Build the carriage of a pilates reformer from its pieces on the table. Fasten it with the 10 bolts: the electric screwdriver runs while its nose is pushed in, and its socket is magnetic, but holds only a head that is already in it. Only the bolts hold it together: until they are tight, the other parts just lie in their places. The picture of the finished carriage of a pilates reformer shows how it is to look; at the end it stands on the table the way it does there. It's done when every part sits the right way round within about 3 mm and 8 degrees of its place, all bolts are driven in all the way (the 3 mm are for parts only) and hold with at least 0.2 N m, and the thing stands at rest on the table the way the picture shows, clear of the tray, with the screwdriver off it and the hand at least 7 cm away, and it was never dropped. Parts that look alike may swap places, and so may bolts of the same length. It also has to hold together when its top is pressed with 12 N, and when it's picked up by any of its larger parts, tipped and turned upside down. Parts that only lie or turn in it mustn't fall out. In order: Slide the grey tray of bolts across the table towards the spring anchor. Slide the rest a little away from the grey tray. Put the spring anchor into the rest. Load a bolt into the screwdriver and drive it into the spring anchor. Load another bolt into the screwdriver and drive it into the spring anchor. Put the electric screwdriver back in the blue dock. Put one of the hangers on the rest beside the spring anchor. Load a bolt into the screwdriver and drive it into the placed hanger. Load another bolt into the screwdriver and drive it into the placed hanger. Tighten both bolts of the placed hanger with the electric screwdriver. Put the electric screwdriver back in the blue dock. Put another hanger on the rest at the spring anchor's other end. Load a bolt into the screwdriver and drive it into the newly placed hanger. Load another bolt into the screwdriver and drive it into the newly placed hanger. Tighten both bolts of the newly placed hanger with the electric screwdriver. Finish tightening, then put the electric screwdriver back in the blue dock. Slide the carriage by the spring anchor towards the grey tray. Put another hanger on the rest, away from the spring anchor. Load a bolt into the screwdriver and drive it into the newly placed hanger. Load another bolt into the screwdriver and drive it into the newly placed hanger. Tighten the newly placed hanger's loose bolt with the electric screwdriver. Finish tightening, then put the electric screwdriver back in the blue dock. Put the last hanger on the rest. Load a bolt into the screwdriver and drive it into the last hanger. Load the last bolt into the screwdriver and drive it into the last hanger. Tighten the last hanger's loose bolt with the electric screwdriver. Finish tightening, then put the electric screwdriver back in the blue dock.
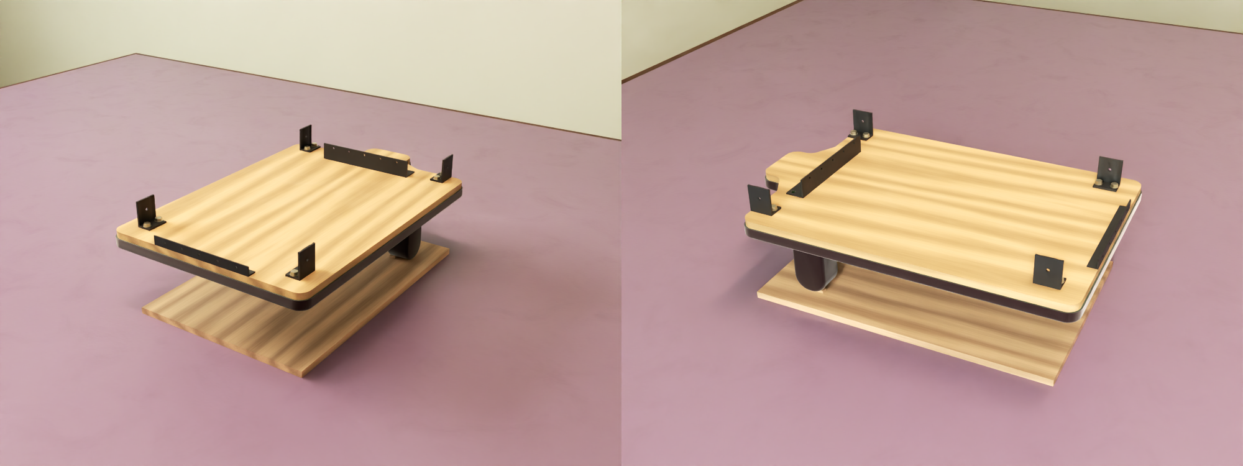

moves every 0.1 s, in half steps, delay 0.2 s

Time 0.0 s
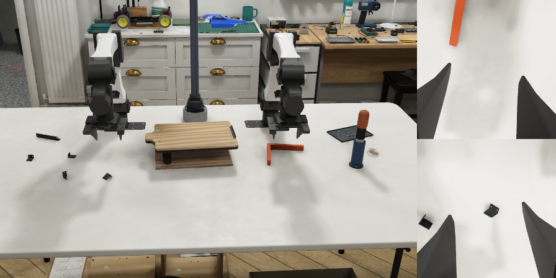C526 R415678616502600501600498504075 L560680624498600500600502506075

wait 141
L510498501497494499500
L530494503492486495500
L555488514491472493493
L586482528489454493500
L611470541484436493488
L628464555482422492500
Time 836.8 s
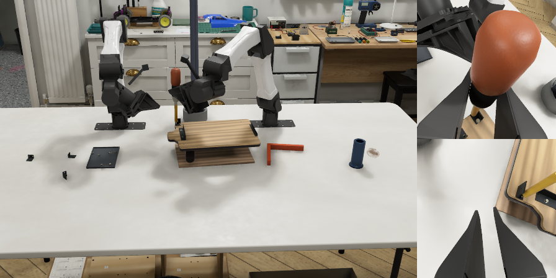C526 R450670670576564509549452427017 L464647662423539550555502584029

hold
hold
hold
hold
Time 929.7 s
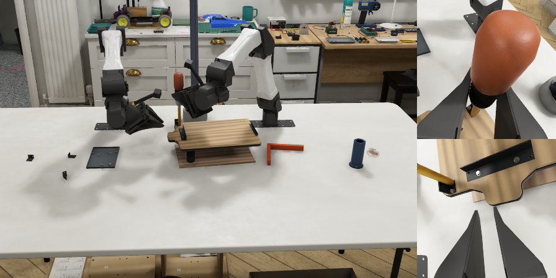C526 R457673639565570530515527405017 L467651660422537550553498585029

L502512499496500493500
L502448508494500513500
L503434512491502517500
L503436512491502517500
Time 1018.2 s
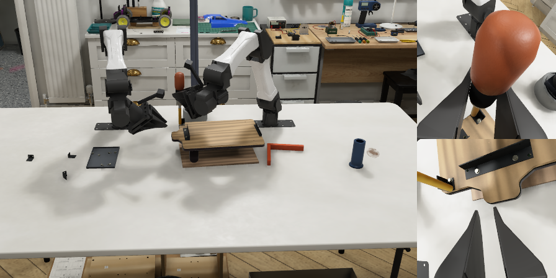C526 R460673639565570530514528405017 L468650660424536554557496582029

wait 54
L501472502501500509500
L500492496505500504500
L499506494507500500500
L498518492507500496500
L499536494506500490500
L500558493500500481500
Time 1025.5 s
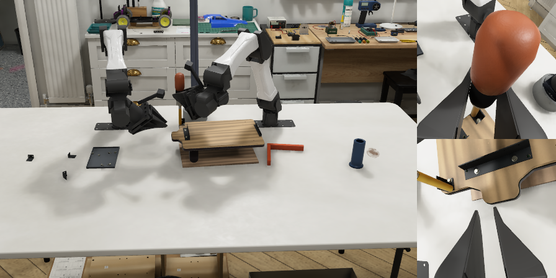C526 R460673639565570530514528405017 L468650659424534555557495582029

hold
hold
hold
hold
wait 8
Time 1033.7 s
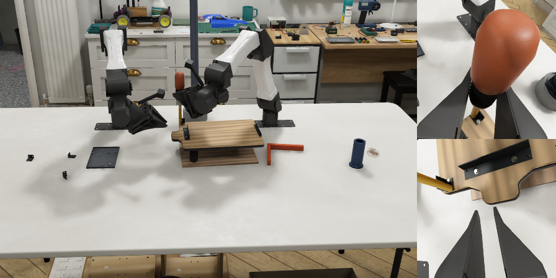C526 R460673639565570530514528405017 L468650661424536553557499582029

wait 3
L504468507495500508500
L502514499496500493500
L500556493498500480500
L502578492500500472500
L504590491499500468500
L504590491
L503566493497500476500
L504500500495500496500
L506450506493500511500
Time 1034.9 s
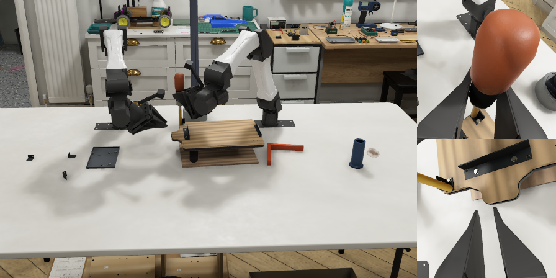C526 R460673639565570530514528405017 L468652661424537554557497582029

L505442509492500514500
L503446510
L503450510491500512500
hold
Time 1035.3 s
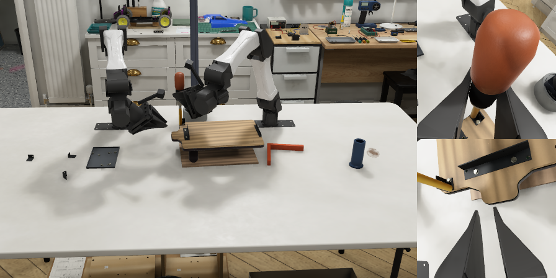C526 R460673639565570530514528405017 L468650661424536554557498582029

hold
hold
hold
hold
hold
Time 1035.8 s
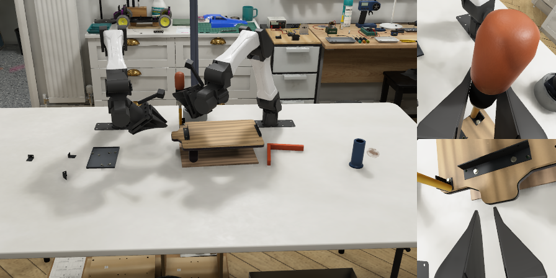C526 R460673639565570530514528405017 L468650661424536554557498582029

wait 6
L504454507
L502490503494500501500
L498538497496500486500
L499570494497500476500
L502590492497500467500
L502594492
L502590492497498467500
L502536496495498484500
L502468503494500506500
L502442508492500514500
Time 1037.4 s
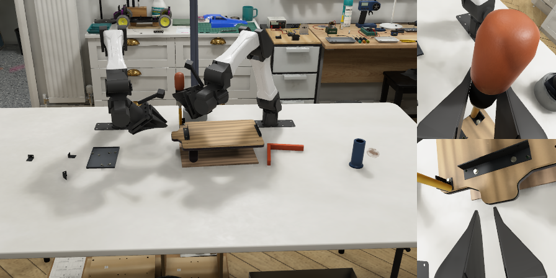C526 R460673639565570530514528405017 L467652661424537554557497582029

L502440508490500515500
L502446508
hold
hold
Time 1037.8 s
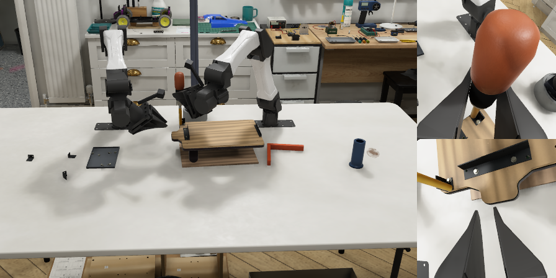C526 R460673639565570530514528405017 L468650661424536554557497582029

hold
hold
hold
hold
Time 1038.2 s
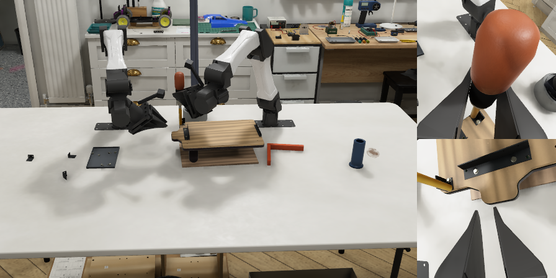C526 R460673639565570530514528405017 L468650661424536554557498582029

hold
hold
hold
hold
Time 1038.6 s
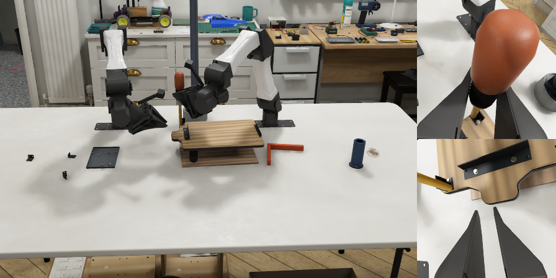C526 R460673639565570530514528405017 L468650661424536554557498582029

hold
hold
hold
L502454508
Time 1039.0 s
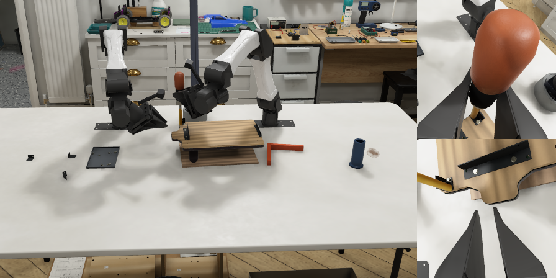C526 R460673639565570530514528405017 L468650661424536554557498582029

L502490503493500500500
L499538498496500486500
L500570496496500474500
L503592493497500467500
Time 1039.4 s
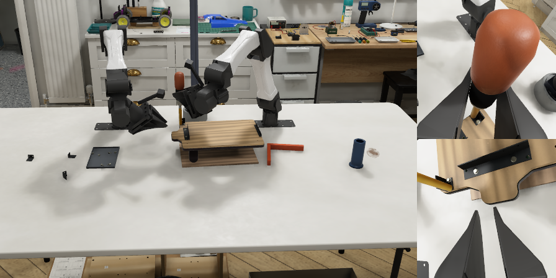C526 R460673639565570530514528405017 L468650661424536554557498582029

L505596492496500465500
L505588492
L504532500496500486500
L502464508493500509500
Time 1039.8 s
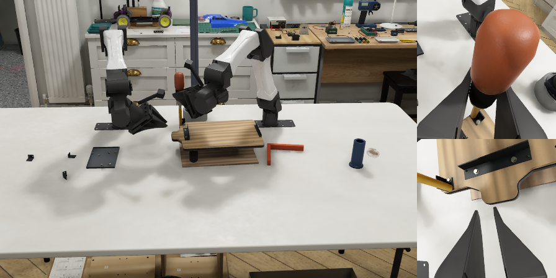C526 R460673639565570530514528405017 L467652661424537554557497582029

L502444511493500516500
L504442511491500517500
hold
hold
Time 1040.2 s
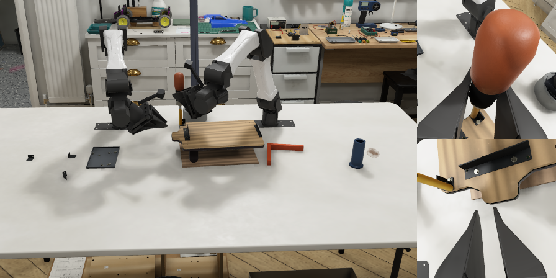C526 R460673639565570530514528405017 L467651661424537554557498582029

hold
hold
hold
hold
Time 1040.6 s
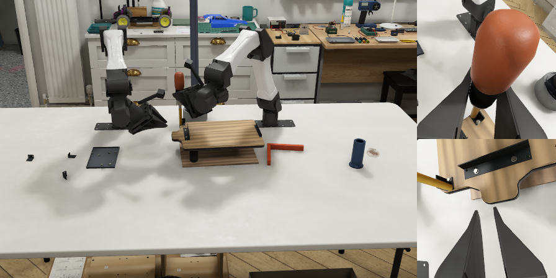C526 R460673639565570530514528405017 L467650661424537553557498582029

hold
hold
hold
hold
